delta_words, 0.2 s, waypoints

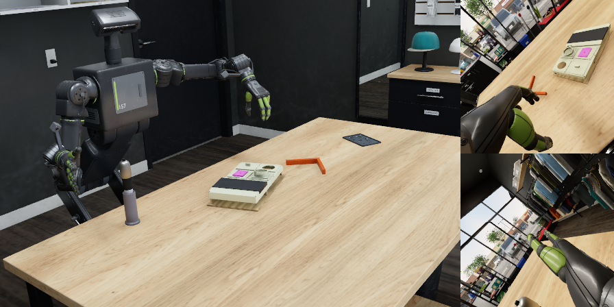R -423 512 1483, 98 0 -19, -19 0 -98, 49, tips 69 88 87, 34 146 93, 6 157 97, -23 148 93, -49 124 82. L 75 553 2090, 0 100 1, -64 -1 77, 77, tips 15 -1 124, 24 -93 125, 6 -93 125, -10 -40 66, -21 -39 60. Base. Camera 731, -2 32 95, 100 6 0

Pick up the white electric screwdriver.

R right 6 down 20 away 5 tipaway 0 open 1t499500501i499500500m500499501r500500500l499500501 L open 1t500500500i500500500m500500500r500500499l500500500 B500500500
